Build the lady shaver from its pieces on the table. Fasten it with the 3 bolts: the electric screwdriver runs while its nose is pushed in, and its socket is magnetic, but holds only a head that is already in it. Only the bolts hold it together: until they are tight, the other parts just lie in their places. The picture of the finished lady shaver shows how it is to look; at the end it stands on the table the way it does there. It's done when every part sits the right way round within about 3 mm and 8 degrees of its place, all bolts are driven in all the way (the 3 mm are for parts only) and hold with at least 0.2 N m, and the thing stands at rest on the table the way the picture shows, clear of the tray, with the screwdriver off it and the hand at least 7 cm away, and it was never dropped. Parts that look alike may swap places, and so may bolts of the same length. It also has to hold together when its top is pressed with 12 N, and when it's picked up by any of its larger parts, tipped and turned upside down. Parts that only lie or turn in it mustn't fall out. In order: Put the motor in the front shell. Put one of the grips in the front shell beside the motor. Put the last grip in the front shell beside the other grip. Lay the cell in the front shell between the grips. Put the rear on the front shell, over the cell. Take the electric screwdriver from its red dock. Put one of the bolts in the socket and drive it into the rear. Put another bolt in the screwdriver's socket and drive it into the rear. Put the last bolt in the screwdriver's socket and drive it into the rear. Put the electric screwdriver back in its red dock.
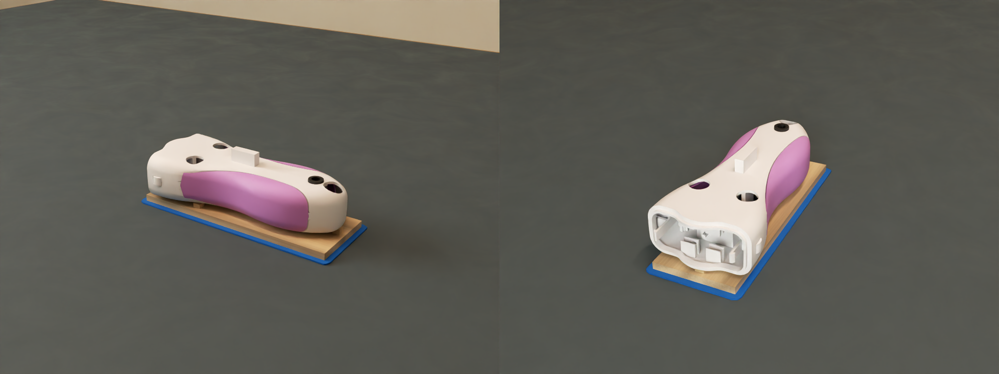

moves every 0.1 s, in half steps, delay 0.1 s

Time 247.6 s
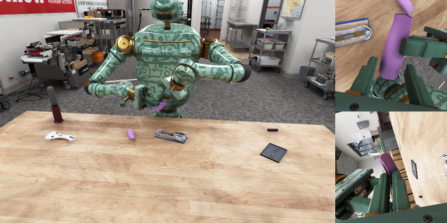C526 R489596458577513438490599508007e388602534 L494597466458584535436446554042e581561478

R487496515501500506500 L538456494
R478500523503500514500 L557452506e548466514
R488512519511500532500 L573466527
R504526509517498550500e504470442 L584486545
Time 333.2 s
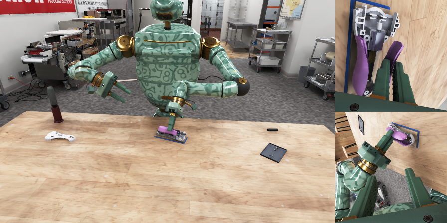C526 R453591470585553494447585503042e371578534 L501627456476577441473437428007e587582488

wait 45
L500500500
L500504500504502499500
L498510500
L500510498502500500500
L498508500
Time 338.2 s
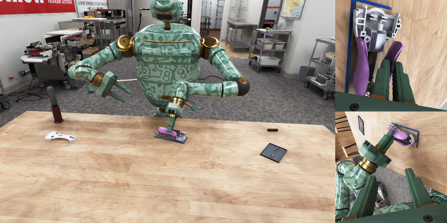C526 R453591470584553494447585503042e371578534 L501629455476578443472438427007e587582488

L500506502
L501506504
L500506502
L500506500506500499500
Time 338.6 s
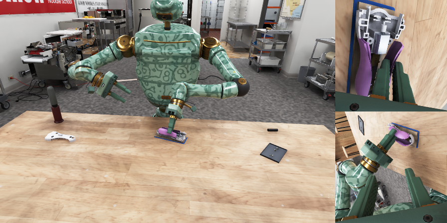C526 R453591470584553494447585503042e371578534 L501630456476579443472438426007e587583488

L500508500517500494500
L500506500525500491500
L498504500521500491500
L498504500515500493500
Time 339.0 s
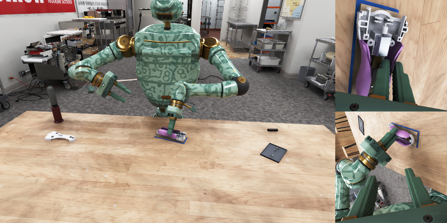C526 R453591470584553494447585503042e371578534 L501632455480586453470449419007e585581486

L498506500513500495500
L498506500511500495500
L498506500508502498500
L498506498506502499500
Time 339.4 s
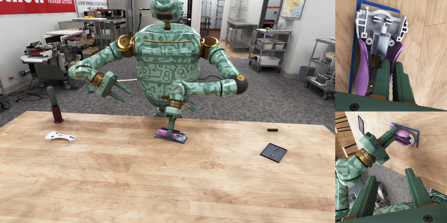C526 R453590470584553494447585503042e371578534 L501632455483590461468457416007e583579484

L497506497504502499500
hold
L498508498
hold
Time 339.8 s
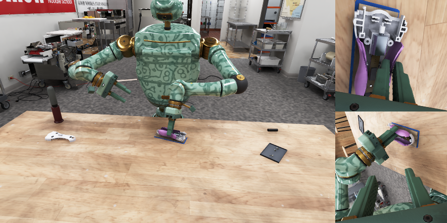C526 R453590470584553494447585503042e371578534 L501632455483591463467459415007e583578484

L500510500
L500510502500498500500
L501510504502496500500
L501510504502496500500
hold
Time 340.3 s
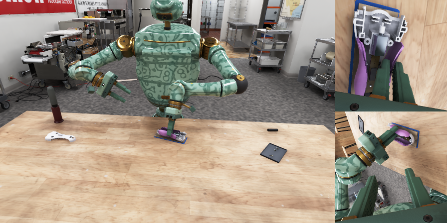C526 R453590470584553494447585503042e371578534 L501632455483591462467459415007e583578484

hold
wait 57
L501508504
L498502502
L498498502498500500500
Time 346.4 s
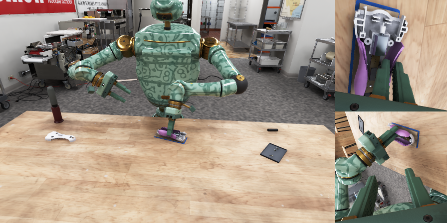C526 R453590470584553494447585503042e371578534 L501632455483591462468458415007e583578484

L501498506485500505500
R500498502 L502498508481500508500
L501500506495500503500
L501504504508500498500
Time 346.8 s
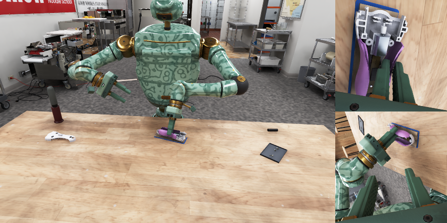C526 R453590470585553494447585503042e371578534 L501632455480587455469451419007e585580485

L500506502513500495500
L498506502511500495500
L498506500507502496500
L498506500506502499500
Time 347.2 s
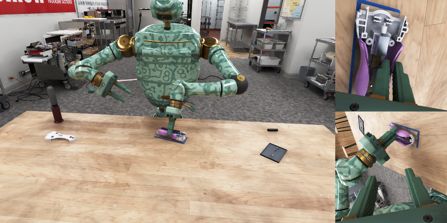C526 R453590470584553494447585503042e371578534 L501632455482590460468456416007e583579484

L500506498504502499500
hold
L500508498
L500510498
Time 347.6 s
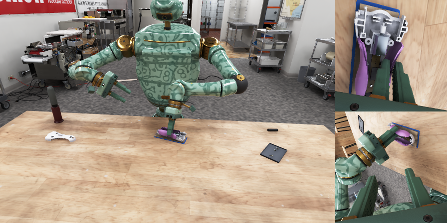C526 R453590470584553494447585503042e371578534 L501632455483591462467459415007e583578484

hold
L500512500502498500500
L500512502
L501510504502496498500
hold
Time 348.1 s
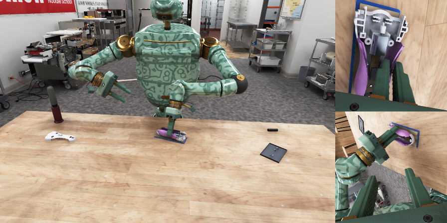C526 R453590470584553494447585503042e371578534 L501632455483591462468459415007e583578484

hold
hold
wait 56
L500506502502500500500
L498500502
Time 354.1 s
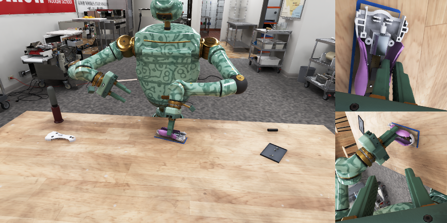C526 R453590470584553494447585503042e371578534 L501632455484591462468459415007e582578484

L500498502493500504500
L501498506479500509500
L501500506
L501502506500500502500
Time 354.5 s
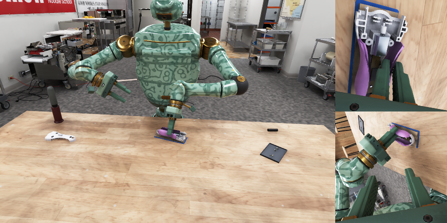C526 R453590470585553494447585503042e371578534 L501632455481587454469450419007e584580485

L498504502512502497500
L498506502515502495500
L498506500511500495500
L498506500508502498500
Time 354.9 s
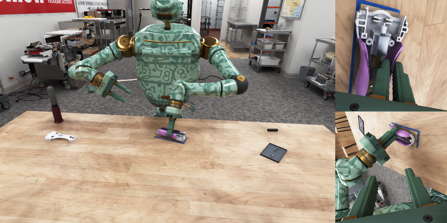C526 R453590470584553494447585503042e371578534 L501632455482590460468456416007e583579484

L498506498504502499500
L498506498504502499500
hold
L498508498
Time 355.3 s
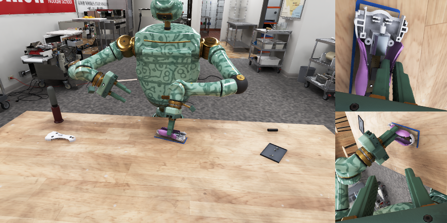C526 R453590470584553494447585503042e371578534 L501632455483591463467459415007e583578484

L498508500
L498510500500498500500
L498510502
L501510504500496500500
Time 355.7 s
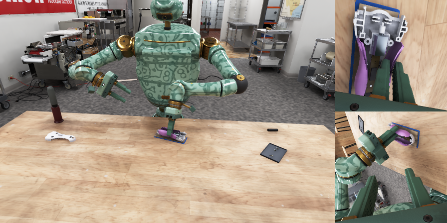C526 R453590470584553494447585503042e371578534 L501632455483591463467459415007e583578484

L501510506
hold
hold
hold
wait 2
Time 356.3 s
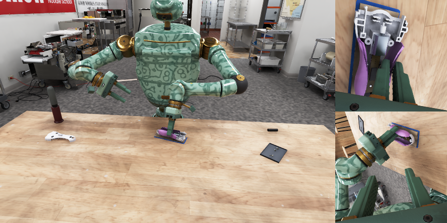C526 R453590470585553494447585503042e371578534 L501632455483591461468458415007e583578484

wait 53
L501508504500498500500
L501500504493500504500
L501494504485500507500
L501488506473500510500
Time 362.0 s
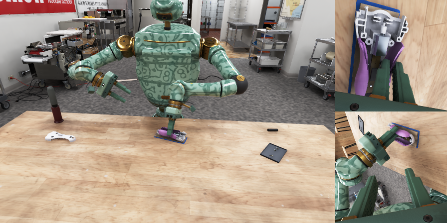C526 R453590470585553494447585503042e371578534 L501632455482589459469455416007e583579484

L501482506470500511500
L503478503477500509500
L502480502487500505500
L500488502
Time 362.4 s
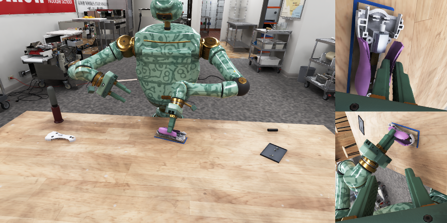C526 R453590470585553494447585503042e371578534 L501629456476579444472439426007e587582488

hold
L500498500
hold
hold
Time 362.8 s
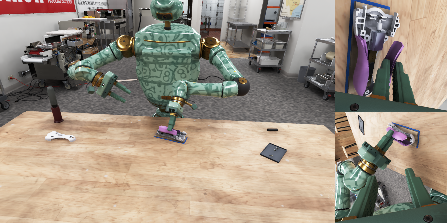C526 R453590470585553494447585503042e371578534 L502627456475577442472437428007e588582488

hold
hold
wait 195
R500502492496506501500
R502508479489516505500
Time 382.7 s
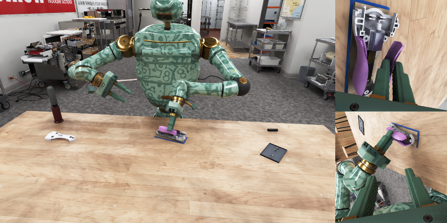C526 R453590470584553493447585503042e371578534 L502627456475577442472437428007e588582488

R504516462482526510500
R507520449476536513500
R507520449476536511500
R504514460479528509500
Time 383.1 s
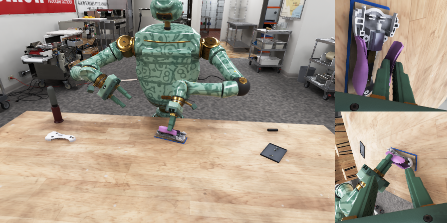C526 R454594461576556469441581503042e371580535 L502627456475577442472437428007e588582488

R501508477487518507500
hold
R500500500498502500500
hold
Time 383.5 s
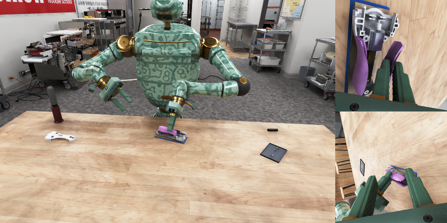C526 R455596457570556457439579504042e372582535 L502627456475577442472437428007e588582488

hold
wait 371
L500500502500498500500
L500504500497494497500
L500508500497492497500
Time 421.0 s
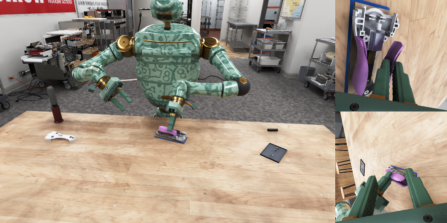C526 R454596457570556457439579503042e372582536 L502627456476577442473437427007e588582488

L500510500
L500510502500498498500
L501508504
L501506504
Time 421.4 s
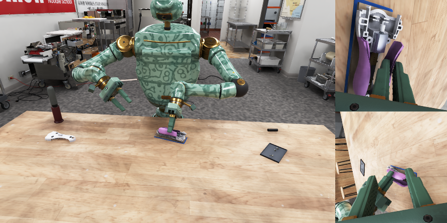C526 R454596457570556457439579503042e372582536 L502629456480577440474436427007e585584488

L500506502e500496498
L500506500506500499500
L500504498517500494500
L500504498525500491500
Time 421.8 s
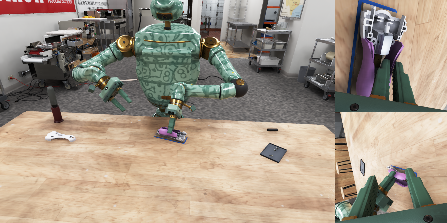C526 R454596457570556457439579503042e372582536 L502631456480578441474438426007e585583487

L500502498521500491500
L500502500515500495500
L500502500513500495500
L500502500511500495500
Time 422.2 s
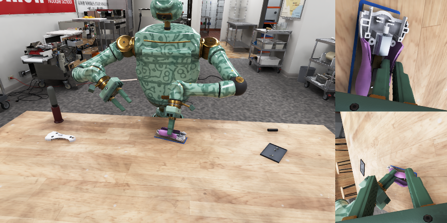C526 R454596457570556457439579503042e372582536 L502632455485587453471451418007e582580485

L500500498507502496500
L499500496504502499500
L497500497
L497500497500500500500
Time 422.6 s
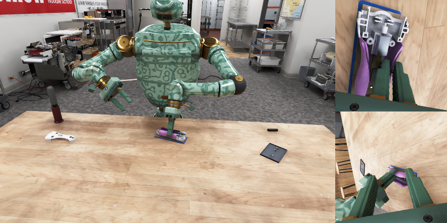C526 R454596457570556457439579503042e372582536 L501632455487590459469457415007e581579484

L497502497
hold
L500504498
hold
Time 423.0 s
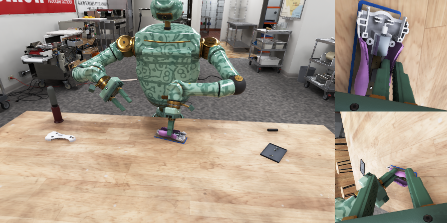C526 R455596457570556457439579503042e372582536 L501632455487591459469458415007e581579484

L500502500500498500500
L500502502500496500500
hold
hold
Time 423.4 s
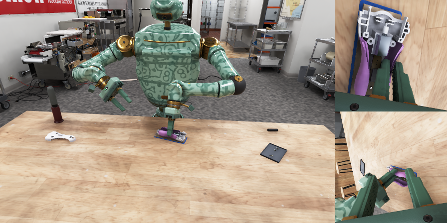C526 R454596457570556457439579503042e372582536 L501633455488591459470458415007e580579483

hold
hold
hold
hold
hold
hold
hold
hold
L500502502500500500500
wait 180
L500502502500500500504
L500500502
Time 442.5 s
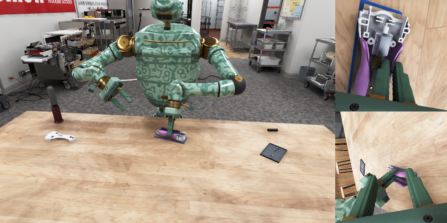C526 R454596457570556457439579503042e372582536 L501633455487590459470457415007e581579484

hold
L500498500
L500496502
L501488506
L503476512
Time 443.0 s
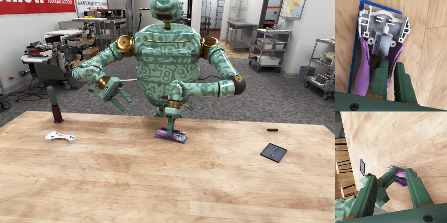C526 R454596457570556457439579503042e372582536 L501632455487590459470457415010e581579484

L502466510500498500500
L503460505500496500540
L517460502505490503540
L536462505508480508540
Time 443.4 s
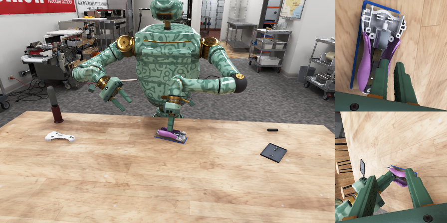C526 R454596457570556457439579503042e372582536 L502626457488590459471457414012e581576482

L563472509510470510519
L587488512513466512500
L599496513515464511500
L602502517514464509500
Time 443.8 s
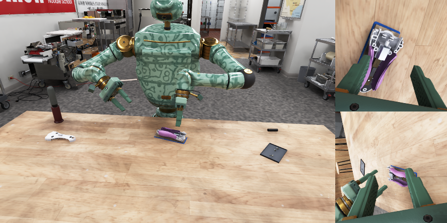C526 R454596457571556457439579503042e372582536 L514620458489592463491462408062e593571486

L600502515514464509500
L599502513512464510500
L601500515512464508500
L604500518512464508500
